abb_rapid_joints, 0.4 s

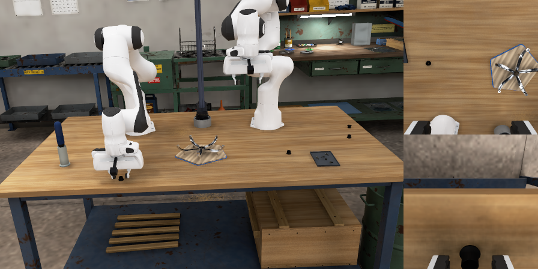R joints 1 37 0 117 0 26 1, 645 -349 782, -1 0 -100, 0 -100 0, 42. L joints 9 -17 11 132 3 64 18, 488 198 1121, 0 0 -100, 0 -100 0, 80. Camera 2078 5 1493, -93 -1 -36, 1 100 -4
T_ROB_R: MoveAbsJ [1.0,36.7,0.0,117.2,0.0,26.3,1.0], vmax, fine, tool0;
T_ROB_R: g_MoveTo 42.0;
T_ROB_L: MoveAbsJ [9.0,-17.0,10.9,132.4,3.5,64.3,17.9], vmax, fine, tool0;
T_ROB_L: g_MoveTo 80.0;

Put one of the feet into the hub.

T_ROB_R: MoveAbsJ [1.0,37.1,0.0,117.1,0.0,25.9,1.0], vmax, fine, tool0;
T_ROB_R: g_MoveTo 2.0;
